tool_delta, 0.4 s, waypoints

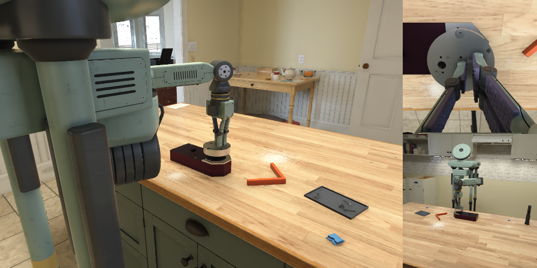R 62 337 926, 0 100 0, 73 0 -68, 7. Base. Camera 1222, 0 32 95, 100 1 0

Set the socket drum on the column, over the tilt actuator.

R501494512501500499493 B500501500
